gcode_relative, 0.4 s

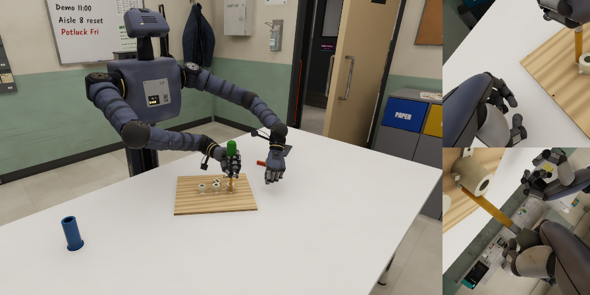R 591 11 134, 81 -57 -9, 56 82 -15, 0, tips 37 63 103, 20 34 73, 6 33 72, -9 28 69, -21 28 68. L 616 179 39, -13 -12 -98, -67 75 0, 4, tips 18 -33 106, 18 -61 108, 6 -44 74, -10 -40 66, -21 -39 59. Camera 1186 -616 624, -66 63 -41, 69 73 0

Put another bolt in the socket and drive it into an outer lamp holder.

T1 G91 G1 X0.9 Y-1.2 Z-4.6 A-0.1 B-0.2 C0.0 S0.0
T2 G91 G1 X0.0 Y0.0 Z0.0 A0.0 B0.0 C0.0 S3.4
